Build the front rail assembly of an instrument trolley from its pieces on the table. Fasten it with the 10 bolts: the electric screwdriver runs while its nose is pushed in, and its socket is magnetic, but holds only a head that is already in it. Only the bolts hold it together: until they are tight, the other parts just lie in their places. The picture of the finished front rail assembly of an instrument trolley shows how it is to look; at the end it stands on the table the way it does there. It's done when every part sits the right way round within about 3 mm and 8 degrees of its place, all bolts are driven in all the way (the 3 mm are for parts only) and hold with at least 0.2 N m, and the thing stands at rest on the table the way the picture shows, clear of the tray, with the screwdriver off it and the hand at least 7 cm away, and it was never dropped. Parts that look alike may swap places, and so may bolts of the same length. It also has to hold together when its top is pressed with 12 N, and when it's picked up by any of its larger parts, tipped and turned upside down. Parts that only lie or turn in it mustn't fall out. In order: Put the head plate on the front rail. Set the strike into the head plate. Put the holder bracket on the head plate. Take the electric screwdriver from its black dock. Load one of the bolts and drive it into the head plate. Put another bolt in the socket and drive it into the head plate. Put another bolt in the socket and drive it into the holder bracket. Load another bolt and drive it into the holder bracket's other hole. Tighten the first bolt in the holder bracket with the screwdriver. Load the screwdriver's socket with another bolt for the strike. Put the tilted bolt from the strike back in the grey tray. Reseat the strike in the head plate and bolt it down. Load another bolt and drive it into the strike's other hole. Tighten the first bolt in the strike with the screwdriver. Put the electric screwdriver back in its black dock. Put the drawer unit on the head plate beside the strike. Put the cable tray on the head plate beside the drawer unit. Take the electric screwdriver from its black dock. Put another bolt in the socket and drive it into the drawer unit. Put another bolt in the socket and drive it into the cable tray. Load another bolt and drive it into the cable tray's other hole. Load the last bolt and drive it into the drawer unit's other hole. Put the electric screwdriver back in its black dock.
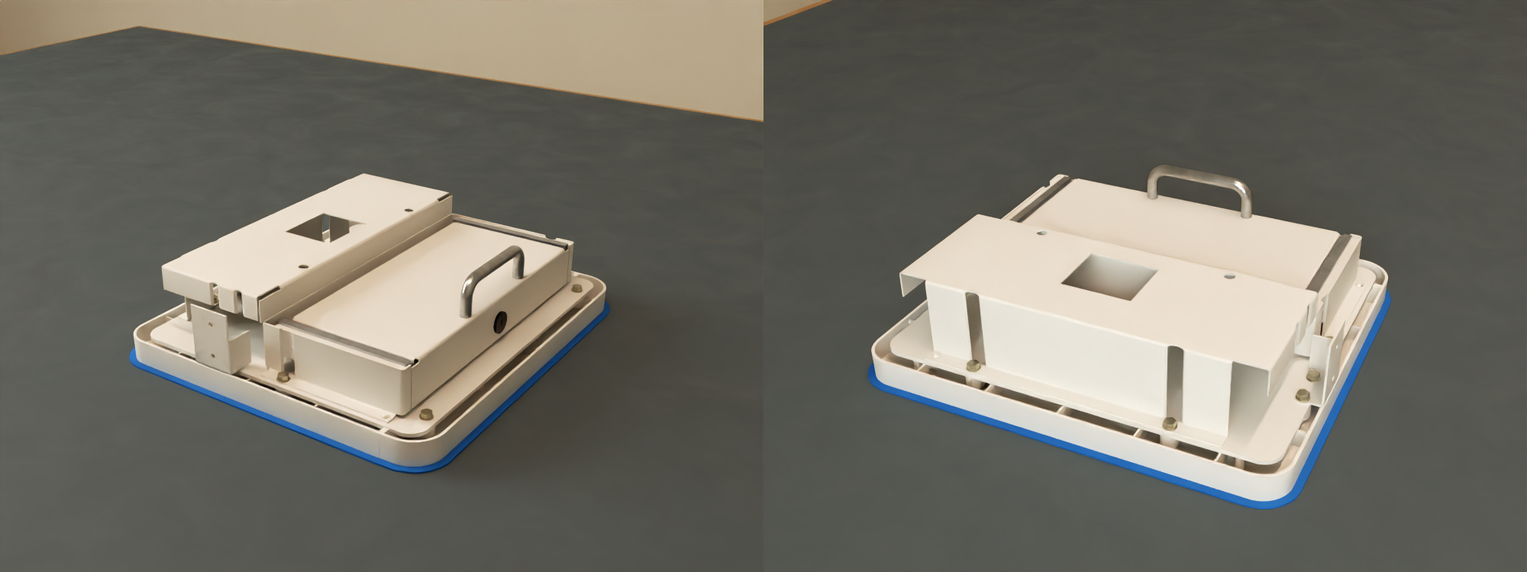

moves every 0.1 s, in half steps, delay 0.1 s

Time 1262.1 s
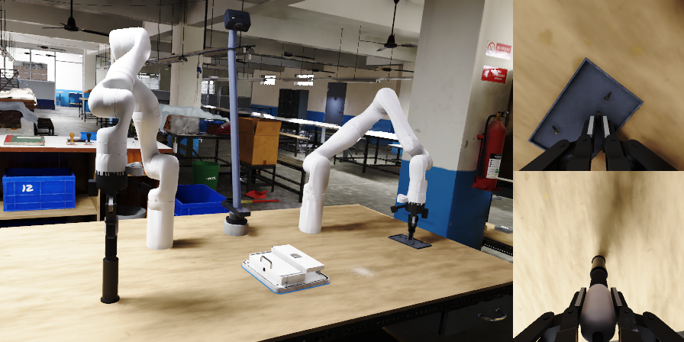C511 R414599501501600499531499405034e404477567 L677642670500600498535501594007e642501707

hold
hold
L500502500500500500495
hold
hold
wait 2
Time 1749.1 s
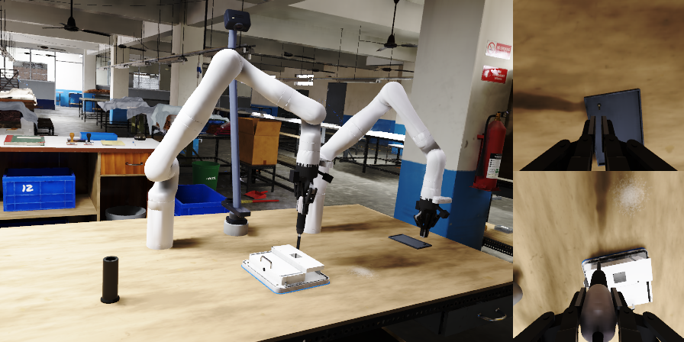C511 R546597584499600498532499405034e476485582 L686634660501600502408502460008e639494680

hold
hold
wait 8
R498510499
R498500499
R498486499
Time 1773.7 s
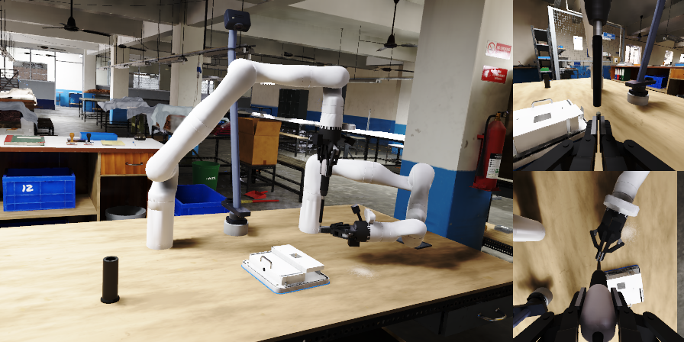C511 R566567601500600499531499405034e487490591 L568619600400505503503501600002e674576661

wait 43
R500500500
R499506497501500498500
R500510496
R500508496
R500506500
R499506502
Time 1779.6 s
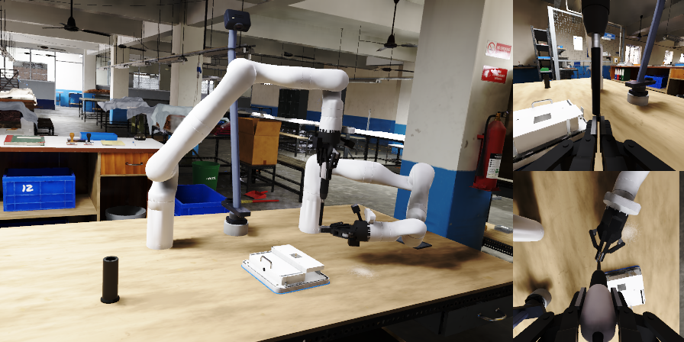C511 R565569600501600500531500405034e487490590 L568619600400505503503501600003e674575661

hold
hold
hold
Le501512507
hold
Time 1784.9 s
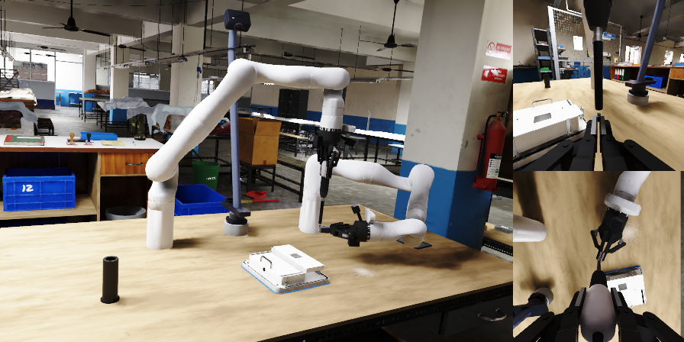C511 R565568600500600501531501405034e487491590 L568619600400505503503501600003e674577661

R497504501
R500508500
R500514500
R500520500
R500522500 L500496500500500500500
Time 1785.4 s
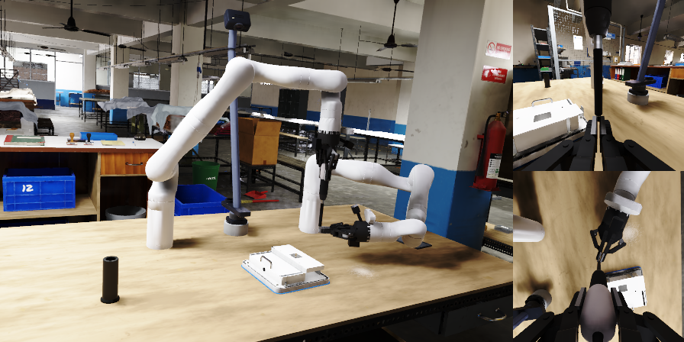C511 R565571600502600501531500405034e486489590 L568620600400506503503501600003e674577661

R500520500
hold
R500502500
R498490499
R500490500
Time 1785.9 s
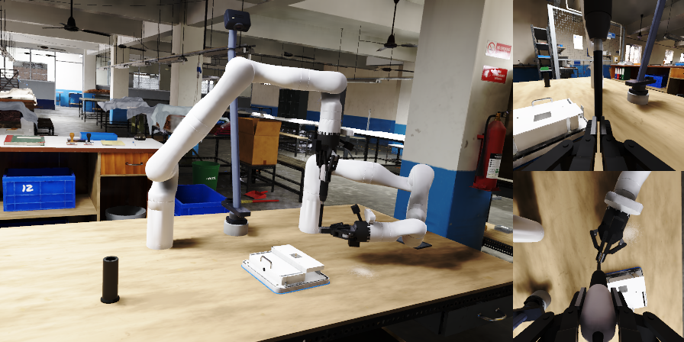C511 R565571600502600501531500405034e486489590 L568619601400506503503500600003e674577661

R500498500
hold
hold
Le500510504
hold
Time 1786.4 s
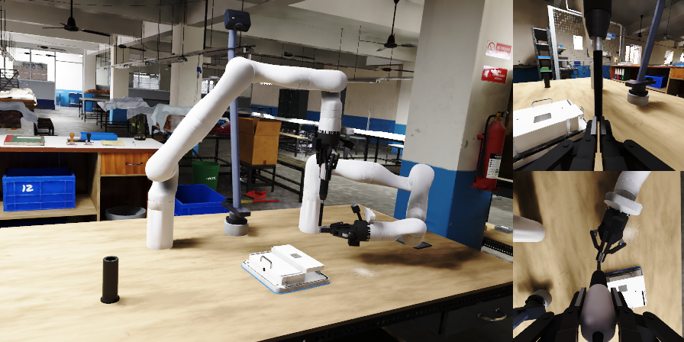C511 R565570600502600501531500405034e486489590 L568619600400506503503500600003e674577661

hold
hold
hold
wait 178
L500502500500500500503
hold
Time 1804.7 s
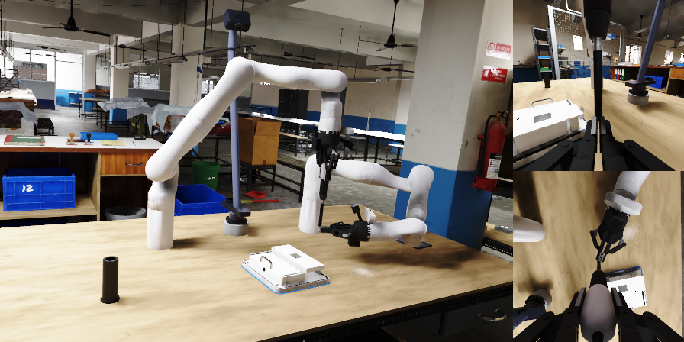C511 R565570600502600501531500405034e486490590 L568619600400506503503500600003e675578662

L502500501
R500494500 L509498500
R500490500 L518498500
R491482496 L525498499
R477478487 L531498499
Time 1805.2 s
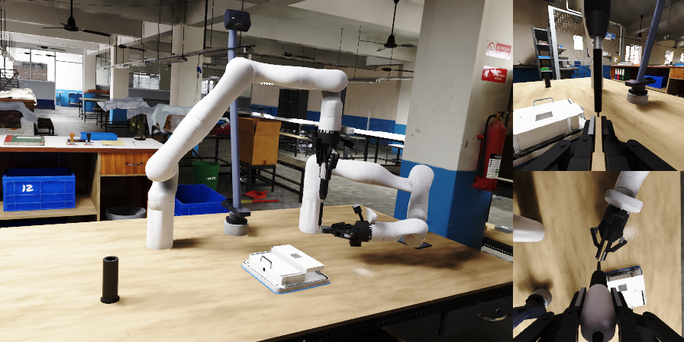C511 R565570600501600501531500405034e486490590 L570619600400506503503500600008e675577663

R452488471 L546494496502500490500
R430504456 L558488494507500481505
R418514450 L552482494511498468500
R415512451 L535482497516498457506
R415510451499500502500 L525480494517496450500
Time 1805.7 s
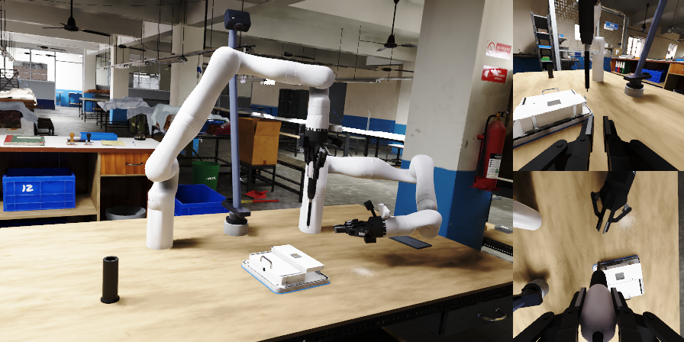C511 R551569592502600501531500405034e472481586 L583617599402519502501496600013e674564664

R416512449 L522480495517494450504
R417514451 L524478496515490450500
R420518453499502502500 L525478494515488450505
R435530460 L525480494514488451500
R452544471499500502500 L524480496512488451504
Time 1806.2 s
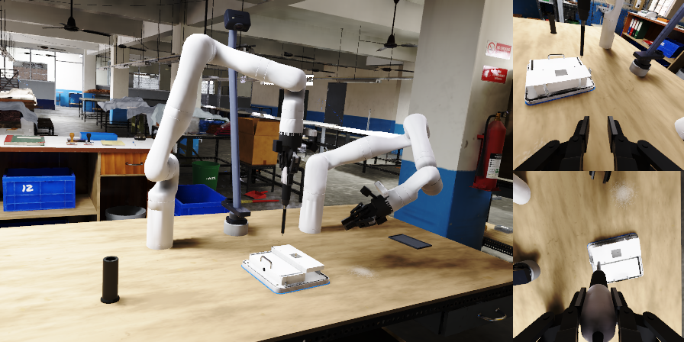C511 R531573580501600500531500405034e452474586 L589612598418557502491483598026e661523663

R473550483 L525478494511486450500
R490546493 L525476494511484450505
R498528499 L525476494508484451500
R499510502 L524476491506484450504
L525476494506482450500
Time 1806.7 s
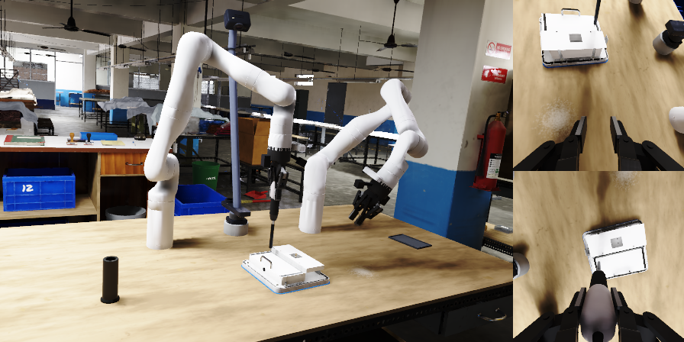C511 R522585575500600500531500405034e450474585 L597606597455589501467482593033e634492661

L527474495504482451504
L525476494500482453500
L520478494500484458500
L512486497499490473500
L504494500
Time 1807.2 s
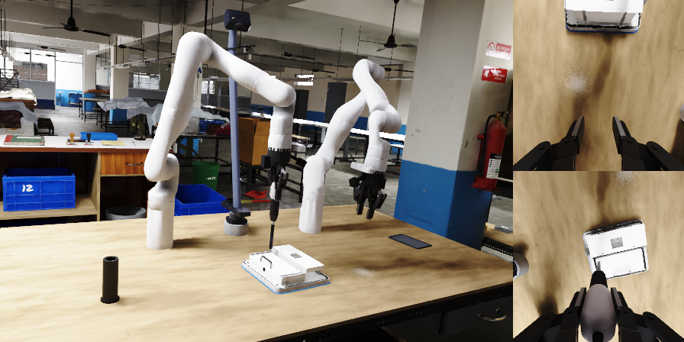C511 R522585575500600500531500405034e450474585 L603599595496600500448498585040e606476660

hold
hold
L500500500
hold
hold
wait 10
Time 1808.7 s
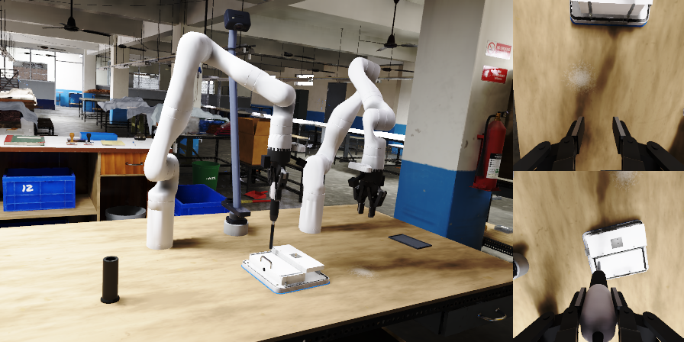C511 R522585575501600500531500405034e450474585 L604598595501600499447501585040e603476661

hold
hold
hold
hold
hold
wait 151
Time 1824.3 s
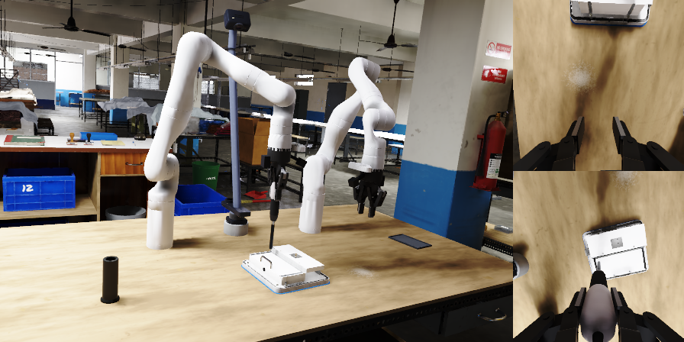C511 R522585575501600500531500405034e450474585 L604598595501600499447501585040e603476661

hold
hold
hold
hold
hold
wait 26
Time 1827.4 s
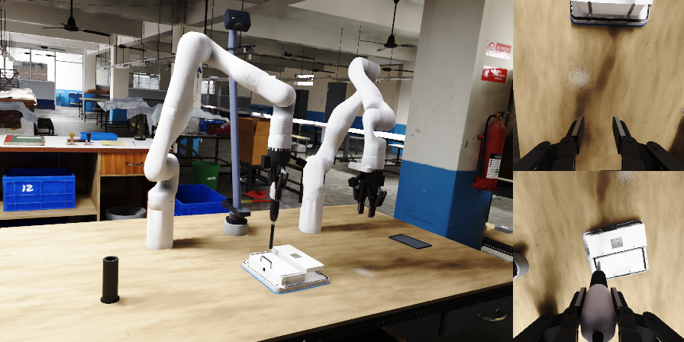C511 R522585575501600500531500405034e450474585 L604598595501600499447501585040e603476661

hold
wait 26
R494498513
R485498531498500499500
R484498539
R487498532
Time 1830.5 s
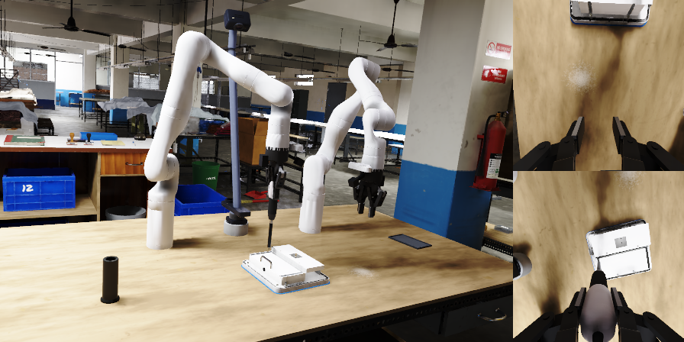C511 R520585580501600499531499405034e449473586 L604598595501600499447501585040e603476661

R491498518
hold
R500502500
R500506500
R500514500
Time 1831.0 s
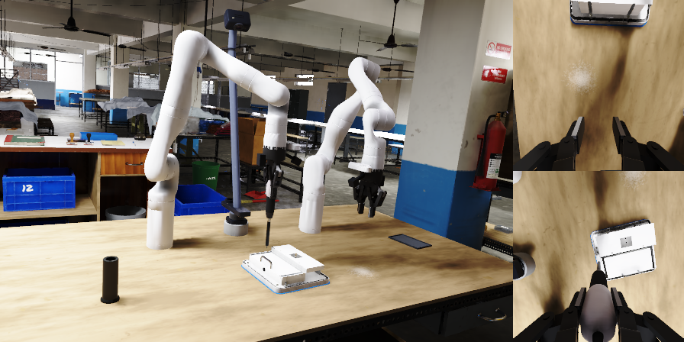C511 R519586583501600499531499405034e447472589 L604598595501600499447501585040e603476661

R500520500
R500524500
R501522498
R502516496
R502510496
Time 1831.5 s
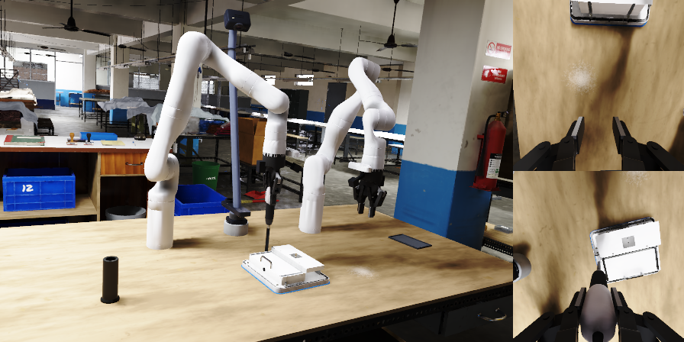C511 R519591582501600499531499405034e449473587 L604598595501600499447501585040e603476661

R502504496
hold
hold
hold
hold
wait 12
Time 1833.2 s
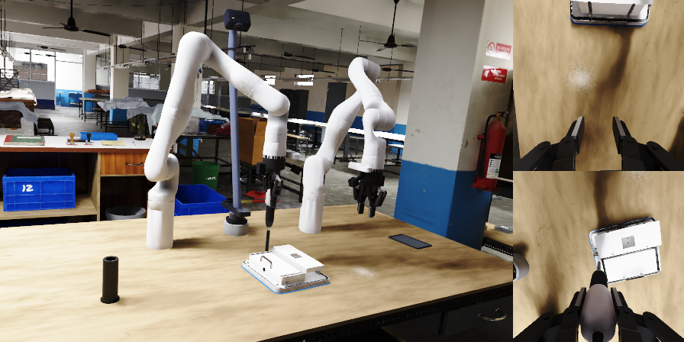C511 R519593582501600499531499405034e450473587 L604598595501600499447501585040e603476661

hold
hold
hold
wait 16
R501500498
R502500496
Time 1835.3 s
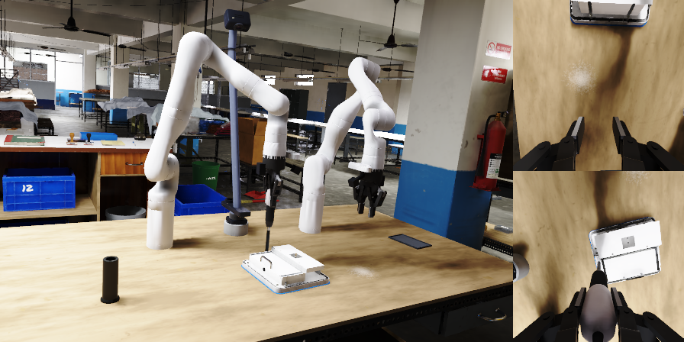C511 R519593582501600499531499405034e450473587 L604598595501600499447501585040e603476661

R502502496
R501502498
R500504500
R500504500
R500506500
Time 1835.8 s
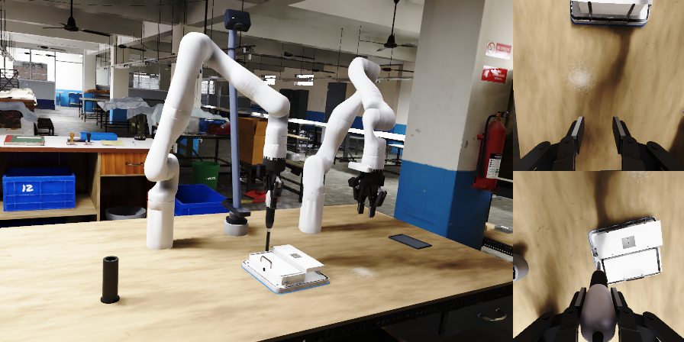C511 R519594582501600500531500405034e451474586 L604598595501600499447501585040e603476661

R500506500
R500504500
R500502500
hold
hold
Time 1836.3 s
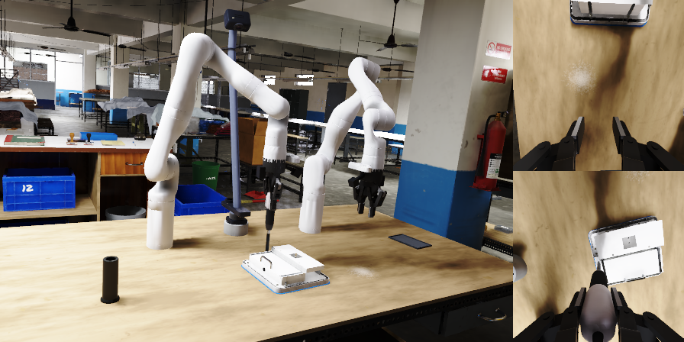C511 R519595582501600500531499405034e452474586 L604598595501600499447501585040e603476661

R501498498
hold
hold
hold
hold
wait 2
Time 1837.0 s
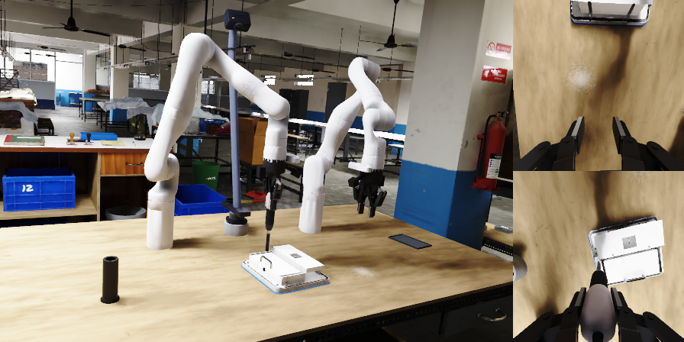C511 R519595582501600500531500405034e452474586 L604598595501600499447501585040e603476661

hold
hold
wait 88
R500500500
R500504500
R500510500
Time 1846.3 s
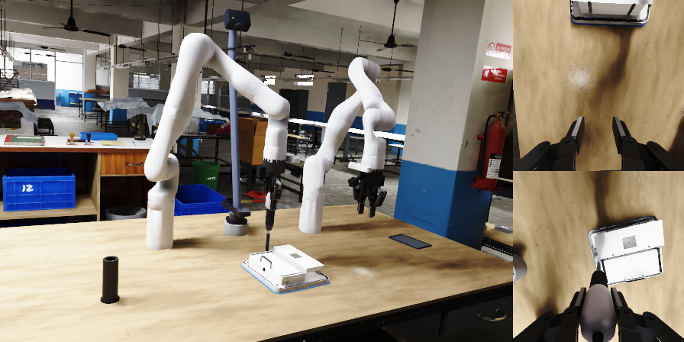C511 R519595582501600500531500405034e452474586 L604598595501600499447501585040e603476661

R500514500498500499500
hold
R498510499
R498512499
hold
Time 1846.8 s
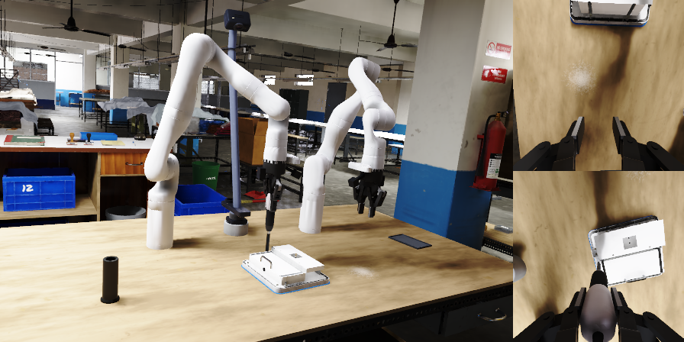C511 R520596582500600500531499405034e453474585 L604598595501600499447501585040e603476661

hold
hold
hold
hold
hold
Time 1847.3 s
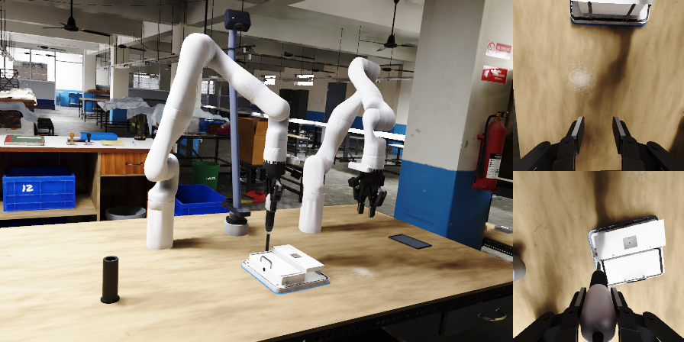C511 R520596582500600500531499405034e453474585 L604598595501600499447501585040e603476661

hold
R498510499
hold
R498512499
hold
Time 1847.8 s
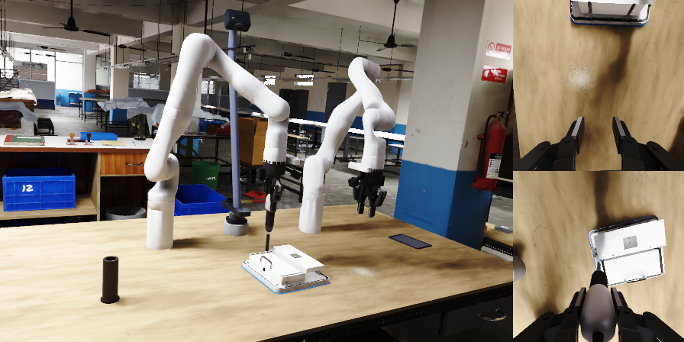C511 R519597582501600500531499405034e453474585 L604598595501600499447501585040e603476661

hold
hold
hold
hold
hold
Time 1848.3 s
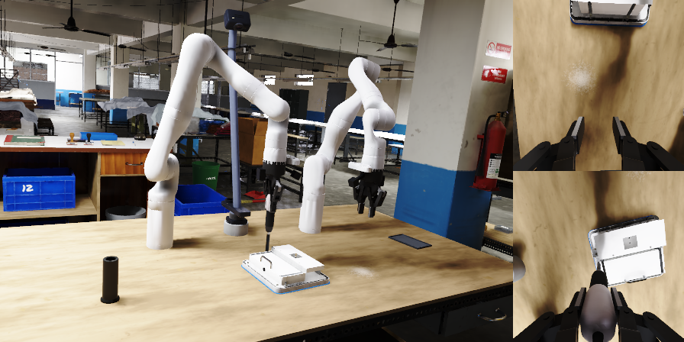C511 R519597582501600500531499405034e453474585 L604598595501600499447501585040e603476661

R500512500
hold
hold
hold
hold
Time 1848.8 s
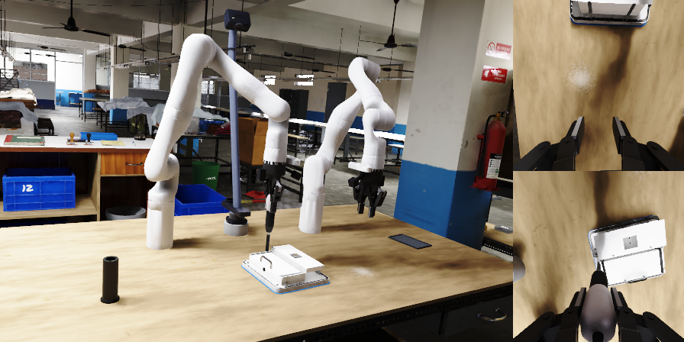C511 R520597582500600499531499405034e453474585 L604598595501600499447501585040e603476661

R498510499
hold
R498512499
hold
R498510499
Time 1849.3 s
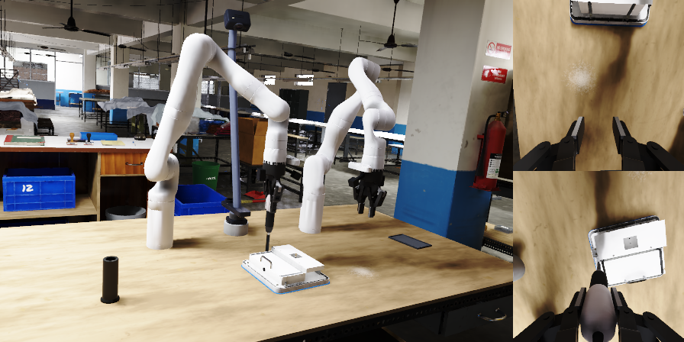C511 R520597582500600500531499405034e453474585 L604598595501600499447501585040e603476661

hold
hold
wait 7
Re503504488
hold
hold
